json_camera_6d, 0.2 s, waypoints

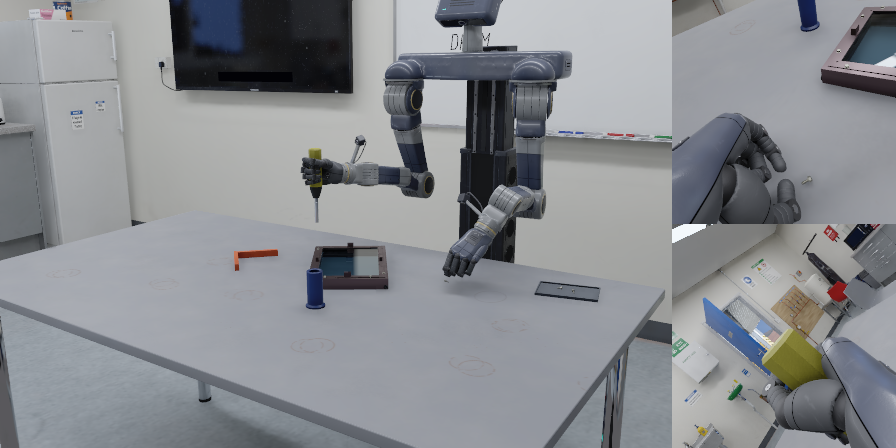R -80 -153 1929, -35 17 -92, -92 -22 31, 0, tips 37 65 102, 20 35 71, 6 34 71, -9 29 68, -21 29 65. L 305 135 1813, -23 86 46, 66 -21 72, 1, tips 18 -35 106, 18 -60 108, 6 -43 74, -10 -40 66, -21 -39 59. Base. Camera 602, -2 -97 -24
{"right": {"position": [-0.080, -0.153, 1.929], "rotation": [0.150, -0.959, -0.239, -0.924, -0.222, 0.311], "gripper": 0.000, "thumb": [0.037, 0.065, 0.102], "index": [0.020, 0.035, 0.071], "middle": [0.006, 0.034, 0.071], "ring": [-0.009, 0.029, 0.068], "little": [-0.021, 0.029, 0.065]}, "left": {"position": [0.305, 0.135, 1.813], "rotation": [-0.716, -0.469, 0.518, 0.660, -0.211, 0.721], "gripper": 0.001, "thumb": [0.018, -0.035, 0.106], "index": [0.018, -0.060, 0.108], "middle": [0.006, -0.043, 0.074], "ring": [-0.010, -0.040, 0.066], "little": [-0.021, -0.039, 0.059]}, "base": [0.000, 0.000, 0.000]}

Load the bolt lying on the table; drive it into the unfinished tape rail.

{"right": {"position": [-0.080, -0.152, 1.930], "rotation": [0.147, -0.958, -0.246, -0.924, -0.222, 0.311], "gripper": 0.000, "thumb": [0.033, 0.074, 0.096], "index": [0.022, 0.045, 0.054], "middle": [0.005, 0.046, 0.057], "ring": [-0.010, 0.043, 0.053], "little": [-0.022, 0.041, 0.045]}, "left": {"position": [0.304, 0.140, 1.814], "rotation": [-0.715, -0.467, 0.520, 0.661, -0.211, 0.720], "gripper": 0.001, "thumb": [0.018, -0.036, 0.106], "index": [0.018, -0.059, 0.108], "middle": [0.006, -0.043, 0.073], "ring": [-0.010, -0.040, 0.066], "little": [-0.021, -0.039, 0.060]}, "base": [0.000, 0.000, 0.000]}
